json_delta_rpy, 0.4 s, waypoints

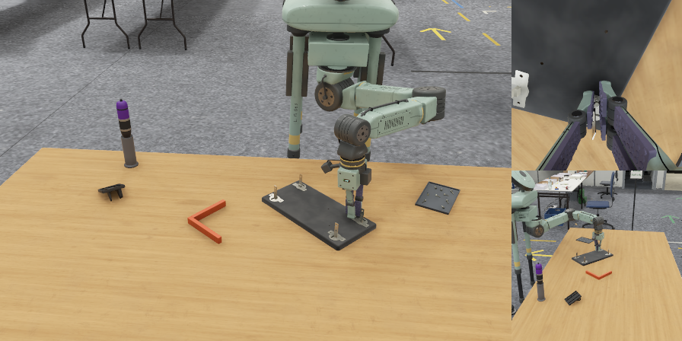R 738 36 37, 1 9 -100, -91 42 3, 6. Base. Camera 1841 -113 788, -86 -9 -50, -10 99 -1

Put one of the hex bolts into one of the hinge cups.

{"arm": {"position": {"x": -1.4, "y": 0.6, "z": -3.7}, "rotation": {"roll": -0.1, "pitch": 0.0, "yaw": 0.0}, "grip": 0.00}, "base": {"forward": 0.0, "left": -0.1, "turn_left": 0.0}}
